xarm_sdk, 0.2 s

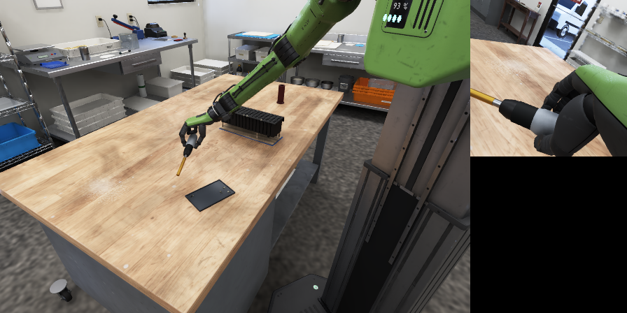R 317 -601 101, 33 3 -94, 87 -41 29, 25, tips 15 26 124, 24 67 125, 6 64 126, -10 44 55. Base. Camera 518 274 606, -34 -77 -54, -91 41 0
arm.set_servo_cartesian([316.5, -601.2, 100.7, 163.0, -9.2, 67.6])
arm.set_gripper_position(218)
arm.move_thumb(15.2, 25.7, 124.2)
arm.move_index(23.8, 67.1, 125.1)
arm.move_middle(5.8, 63.6, 125.6)
arm.move_ring(-10.0, 43.6, 55.4)
base.move(0.0, 0.0, 0.0)

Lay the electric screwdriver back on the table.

arm.set_servo_cartesian([309.3, -595.9, 81.2, 167.0, -14.9, 56.2])
arm.set_gripper_position(85)
arm.move_thumb(16.5, 46.6, 118.1)
arm.move_index(22.2, 56.4, 121.9)
arm.move_middle(5.7, 59.5, 123.6)
arm.move_ring(-9.9, 43.3, 55.3)
